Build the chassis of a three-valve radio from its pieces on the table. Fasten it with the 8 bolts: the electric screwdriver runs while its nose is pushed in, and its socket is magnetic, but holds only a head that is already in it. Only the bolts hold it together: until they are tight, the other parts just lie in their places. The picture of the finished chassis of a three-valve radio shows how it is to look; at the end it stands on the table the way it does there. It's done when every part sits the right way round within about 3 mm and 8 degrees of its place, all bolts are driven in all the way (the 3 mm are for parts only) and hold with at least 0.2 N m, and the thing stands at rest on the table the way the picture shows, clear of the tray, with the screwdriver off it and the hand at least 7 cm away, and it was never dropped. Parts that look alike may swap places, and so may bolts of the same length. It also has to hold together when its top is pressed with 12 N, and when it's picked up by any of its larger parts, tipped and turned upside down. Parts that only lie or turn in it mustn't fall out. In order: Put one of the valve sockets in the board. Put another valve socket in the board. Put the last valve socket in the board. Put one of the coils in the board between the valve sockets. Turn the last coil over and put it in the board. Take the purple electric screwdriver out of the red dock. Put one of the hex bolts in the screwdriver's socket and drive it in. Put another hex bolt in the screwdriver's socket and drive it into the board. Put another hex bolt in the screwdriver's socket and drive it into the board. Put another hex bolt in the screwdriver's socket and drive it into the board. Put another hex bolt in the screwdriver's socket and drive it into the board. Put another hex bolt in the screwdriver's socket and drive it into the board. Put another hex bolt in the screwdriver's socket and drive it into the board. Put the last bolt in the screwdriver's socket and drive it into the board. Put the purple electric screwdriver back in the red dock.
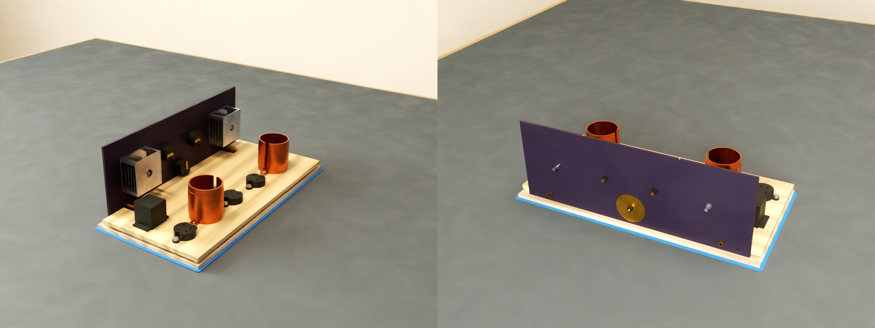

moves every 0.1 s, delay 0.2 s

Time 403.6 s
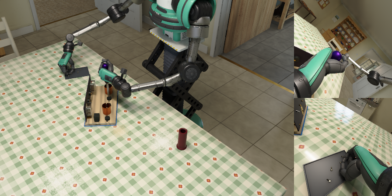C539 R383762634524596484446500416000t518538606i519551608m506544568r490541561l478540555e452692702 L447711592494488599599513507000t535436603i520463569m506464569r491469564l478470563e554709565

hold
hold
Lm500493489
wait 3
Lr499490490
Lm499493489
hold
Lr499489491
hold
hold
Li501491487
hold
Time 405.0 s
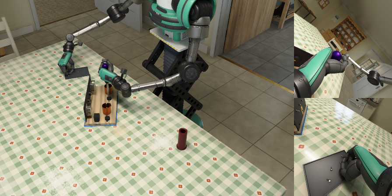C539 R383762634524596484446500416000t518538606i519551608m506544568r490541560l478540555e452692702 L447711592494489599599513507000t535436603i520463569m505464569r491468566l478470563e554709565

Lr499491489
hold
R500499500
R502493499500499499500 L500492500m500493489r499491488
R506486497500497498500 L501483500
R518486491498492495500 L502470502498502502500
R532491484497486491500 L505461504496504504500
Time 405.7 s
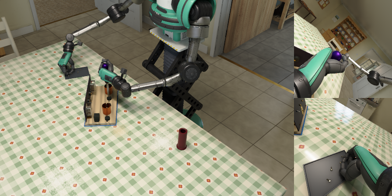C539 R383760634525595484446500416000t518538606i519551608m506544568r490541560l478540555e452691703 L447709591494488599599512507000t535436603i520463569m505464569r491468565l478470563e555709564

R541495479497482488500t499502499 L511467511493510510500
R543495477497481487500 L517481519490516516500
R543496477496481486500 L520492523487519519500
R542496477496481486500 L521495524486519520500r499491488
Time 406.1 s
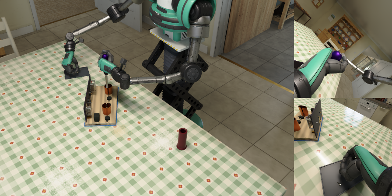C539 R397756627540591488465503406000t518538606i519551608m506544568r490541560l478540555e452692699 L451697595505496600597522496000t535436603i520463569m505464569r491468565l478470563e553707561

R538496479496482488500 L523496525486520520500
R535497481497484489500t500502499 L523496526487520520500
R530498484498487491500 L523496526486520521500
R525498487498489492500 L523497526486520521500m501492489e483492494
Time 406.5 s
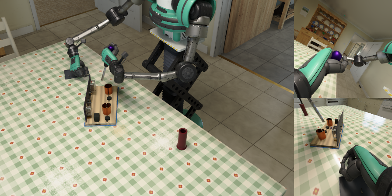C539 R415755619558581497491503400000t517538606i519551608m506544568r490541560l478540555e451694690 L461696605530519593583544465000t535436603i520463569m505464569r491468565l478470563e547705559

R518500491498492494500 L522504525487520520500
R513503494499495496500 L521515524487519518500r499491487
R507503497 L517530520489515515500
R503501499500499499500 L512543514492511511500
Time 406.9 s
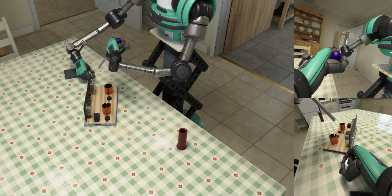C539 R425754614566575504505500400000t517538606i519551608m506544568r490541560l478540555e451695685 L471698615545546577554554436000t535436603i520463569m506464569r491468565l478470562e541703558

L510549511494508509500m500493489
L510550511494508509500
L510547510494507508500r499490489
L508542509495506508500
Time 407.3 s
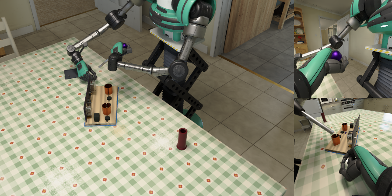C539 R426755614567574505507500400000t517538606i519551608m506544568r490541560l478540555e451695684 L476717621548561563535553423000t535436603i520463569m506464569r491469564l478470562e541704562

L505535507496505507500m499492489
L501529506496505506500
L495521503
L489513502r499490490
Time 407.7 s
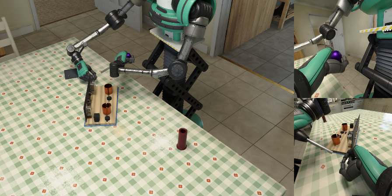C539 R426755614567574505507500400000t517538606i519551608m506544568r490541560l478540555e451695684 L479734624547569555523551417000t535436603i520463569m505464569r491469564l478470562e539705565

Rt501502499 L491506500
L496501500
hold
L500499500499500502500
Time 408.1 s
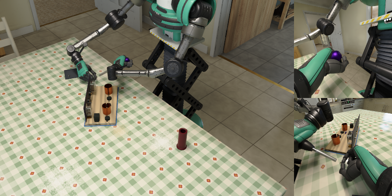C539 R426755614567574505507500400000t517538606i519551608m506544568r490541560l478540555e451695684 L476740625547570554521550416000t535436603i520463569m505464569r491469564l478470562e535704567

hold
hold
hold
Lr499490490
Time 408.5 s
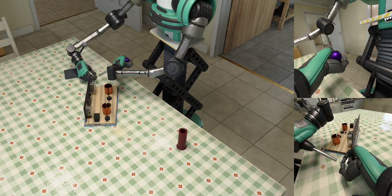C539 R426755614567574505507500400000t518538606i519551608m506544568r490541560l478540555e451695684 L476740625546571553520550416000t535436603i520463569m505464569r491469564l478470563e535704567

Lm500493489
hold
hold
hold
Lr499490491
hold
hold
Li502492486l501490486
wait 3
Lr499491489
Rt500503498 L500500500
Rt500504497i501496497m500501498r500501499l501500498 L497503500l500491485
Rm500500497r500501498 L495505500
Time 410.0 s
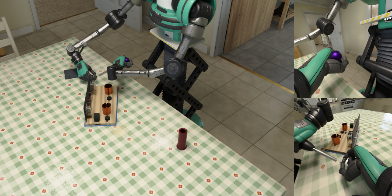C539 R426755614567574505507500400000t518538606i519551608m506544568r490541560l478540555e451695684 L476740625546571553520550416000t536436603i520463569m505464569r491468565l479470563e535704567

Rt500505497i501495497m500500497r500501497 L496504500i501492487r499491488
R499499500m500500497l500501498
Rr500501498 Ll500491486
Rt501505498m500501498r500501498 Lm500492489
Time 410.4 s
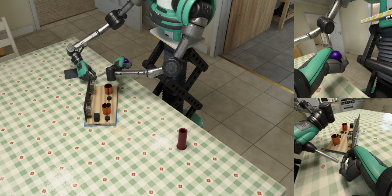C539 R426755614567574505507500400000t518538606i519551608m506544565r490542558l479540553e451695684 L474742625547571553520550416000t536436603i520463569m505464569r491468565l479470563e534704568

Rl500501499
hold
hold
hold
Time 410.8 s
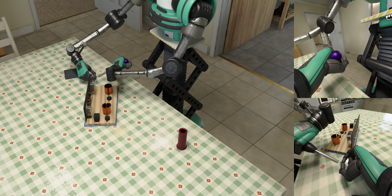C539 R426755614567574505507500400000t518538606i519551608m506545563r490543556l478542551e451694684 L474742625546571553520550416000t535436603i520463569m506464569r491469565l479470563e534704568

hold
Ll500491486
L499499500r498490489
L497499499
L496499499
L496500500r499490490
L496500500
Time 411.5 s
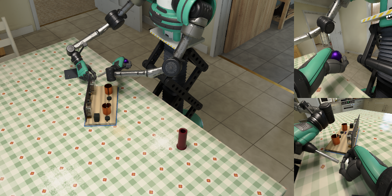C539 R426755614567574505507500400000t518538606i519551608m506545563r490543556l478542551e451694684 L473742625547571553520550416000t535436603i520463569m506464569r491469564l478470563e533704568

L497500500
L497500500
hold
L498500500i501491487
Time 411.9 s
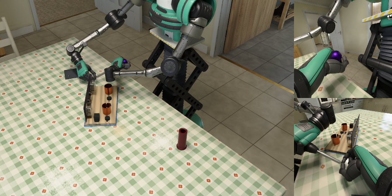C539 R425755614567574505507500400000t518538606i519551608m506545563r490543556l478542551e451694683 L472742625546571553520550416000t535436603i520463569m506464569r491469564l478470563e531703569

hold
hold
hold
hold
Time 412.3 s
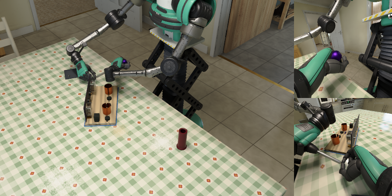C539 R425755614567574505507500400000t517538606i519551608m506545563r490543556l478542551e451694683 L472742625546571553520550416000t535436603i520463569m506464569r491469564l478470563e531703569

hold
hold
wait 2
Rt501507496i501493496 Lr499490491
Rt502512493i502489492m500500501r500500501l500499501 L500500499
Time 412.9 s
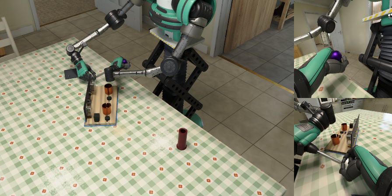C539 R425755614567574505507500400000t517538606i519551608m506545563r490543556l478542551e451694683 L472742625546571553520550416000t535436603i520463569m506464569r491469564l478470563e531703569

Rt502515491i503486490
Rr499500500 L499501500i501492486m500493489
Rm500500499r500500499l500500499 L497501500
Rt503515491 L496501500
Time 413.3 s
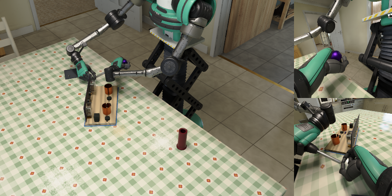C539 R425755614567574505507500400000t517539606i519551608m506545564r490543557l478541552e451694683 L472743625546571553520550416000t535436603i520463569m506464569r491468565l478470563e531703569

L497502500
R503499499 L497502499r499491489
L497502499
hold
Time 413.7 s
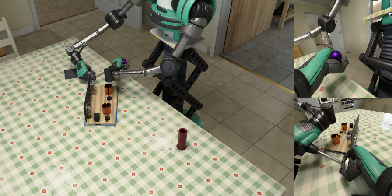C539 R425755614567574505506500400000t517539606i519551608m506545563r490543556l478541551e451694683 L471743625545572553520550416000t535436603i520463569m506464569r491468566l479470563e530703569

Ll500491485
Lr499491488
hold
L501498499
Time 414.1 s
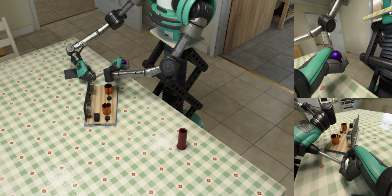C539 R425755614567574504506500400000t517539607i519551608m506545563r490543556l478541551e451694683 L471743625545572553520550416000t535436603i520463569m506464569r491468566l479470563e530703570

L502497499
L502497499
L502497499
hold
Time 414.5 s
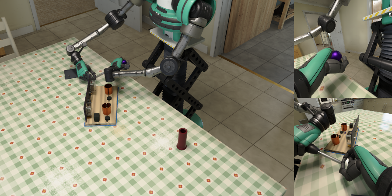C539 R425755614567574504507500400000t518539607i519551608m506545563r490543556l478541551e451694683 L471743625545572553520550416000t535436603i520463569m506464569r491469565l479470563e531703569

hold
hold
hold
hold
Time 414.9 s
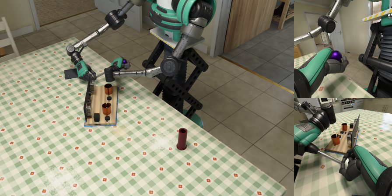C539 R426755614567574505507500400000t518539607i519551608m506545563r490543556l478541551e451694684 L472742625546571553520550416000t535436603i520463569m505464569r491469564l478470563e531703569

Lm499493489
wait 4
R501500500t501508495i501492495 L500499499m500493489r498490490
Rt500500501i500499500 L501498499
Rt500499500i499501500 L501497499
Rt500498500i498502500 L502496499500500500500r499490490
Rt500497500i499503500 L503496500
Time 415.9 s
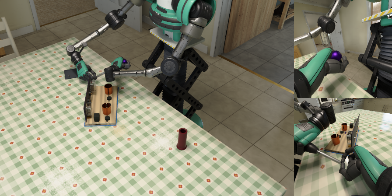C539 R426755613567574505507500400000t518539607i520551609m506545563r490543556l478541551e451694683 L472742625546571553520550416000t535436603i520463569m505464569r491469564l478470563e532703569

Rt500496500i500503500 L505496500
Rt500494501i499508500m500499504r500499502l501499503 L506495500
Rt500496500m500499506r500498506 L507495501
Rt500499499i499505499m500500507r500499505l501498506 L506496501
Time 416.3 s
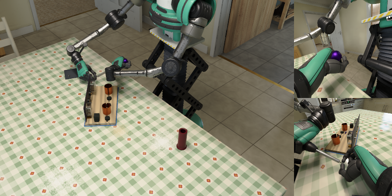C539 R426755614567574505507500400001t518535607i519556609m506544563r490543557l478541551e451695684 L474740625546571553520550416000t535436603i520463569m505464569r491469564l478470563e534704568

Rt500501499m500500506 Lm500493489
Rm500500505r500500502l500500503
Rm500500502r500500502l500500502
Rm500500502l500500502
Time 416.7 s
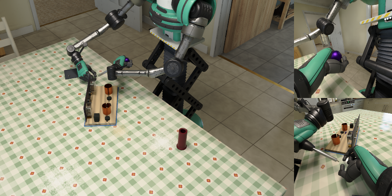C539 R426755614567574505507500400004t518533606i518561608m506544572r490541562l479539557e451695684 L475740625546571553520550416000t535436603i520463569m505464569r491469564l478470563e535704567

Rm500500502r500500502 Lr499490491
Rr500500502 Li501491487
hold
Rr500499501
Rr500499501 Lr499490490
hold
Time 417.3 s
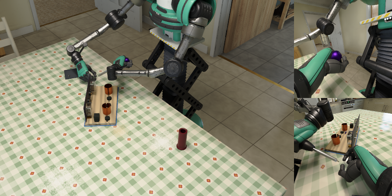C539 R426755614567574505507500400004t518534606i518561608m506544574r490541565l478539559e451695684 L475740625547571553520550416000t535436603i520463569m505464569r491468565l478470563e535704567

hold
hold
Li502492487r499491489
hold
hold
Lr499491488
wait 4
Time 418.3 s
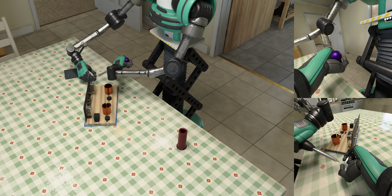C539 R426755614567574505507500400004t518534606i518561608m506544574r490540566l478539559e451695684 L475740625547571553520550416000t535436603i520463569m505464569r491469565l478470563e535704567

hold
Li501491487l500491486
hold
hold
hold
hold
hold
Lr499490490
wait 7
Lm500493488
hold
hold
hold
Lr499490491
hold
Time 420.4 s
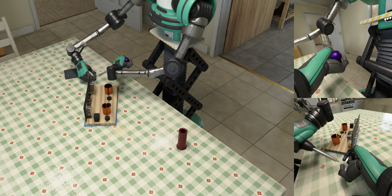C539 R426755614567574505507500400004t518534606i518561608m506544574r490540566l478539559e451695684 L475740625547571553520550416000t535436603i520463569m505464569r491469564l478470563e535704567

hold
L503495498500499500500e504500493
L506488496501498499500
R501493499500500501500 L502483485504494495500
R501484498500501502500 L492479472508488489500m500493489
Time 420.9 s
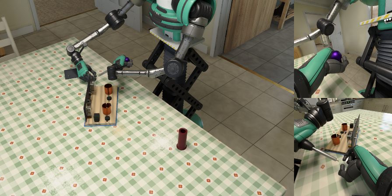C539 R426755614567574505507500400004t518534606i518561608m506544574r490540566l478539559e451695684 L477738624547570554522550416000t535436603i520463569m506464569r491468566l478470563e537705565

R503472494502505505500 L484479462510484484500
R508462488503509508500e504499534 L481479459511482483500r499491489
R511454484504512511500 L481479459511482482500
R513452482504514512500 L482479460511482482500
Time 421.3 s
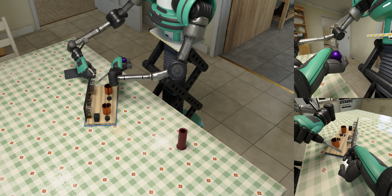C539 R427745611562579502500503400004t518534606i518561608m506544574r490540566l478539559e452695693 L471728611545552573549554431000t535436603i520463569m506464569r491468566l478470563e540704561

R516459478505516515500 L481479460511482483500
R519472473506519517500 L481479459511481483500r499491488
R521486469507521519500 L482479459511481483500
R522498467507522521500 L484478459512482482500e514497489
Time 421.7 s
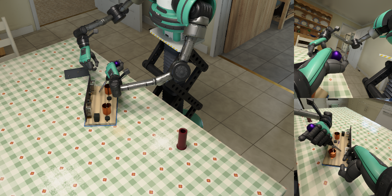C539 R432729602542590497476508403004t518534606i518561608m506544574r490540566l478539559e453693702 L463719594534527590577547457000t535436603i520463569m506464569r491468565l478470563e543703558

R521511466507522521500 L484478461511482483500
R520524468506521520500 L484479463510483484500
R517528473505518517500 L486481467509484485500
R513524480504514513500 L487483471508486487500
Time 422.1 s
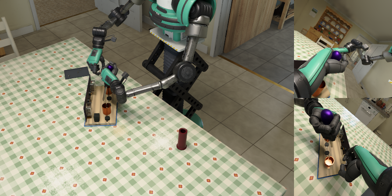C539 R440733588513599497445505416004t518534606i518561608m506544574r490540566l478539559e456698694 L456709578513505599594530486000t535436603i520463569m506464569r491468565l478470563e549702554

R508515489503508508500 L490490477507488490500
R503507496502503504500 L492499483505491492500
L495506490503494495500r498491488
L498509496
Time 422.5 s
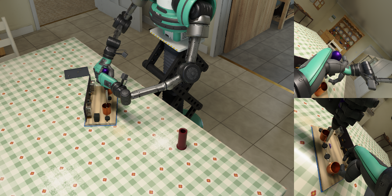C539 R443740583500600500434500425004t518534606i518561608m506544574r490540566l478539559e462703687 L451705567496493600599515505000t535436603i520463569m506464569r491468565l478470563e553702552

L500508500r499491487
L500503501499500500500
hold
hold
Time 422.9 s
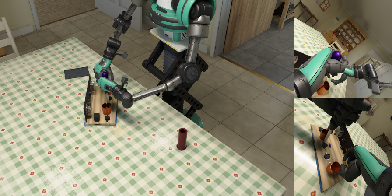C539 R443740583500600500434500424004t518534606i518561608m506544574r490540566l478539559e462703686 L450708566494492599599513507000t535436603i520463569m506464569r491469564l478470563e552703553

Lr499490489
hold
hold
Li501492486
hold
Lr499490490
L500499500499500500500
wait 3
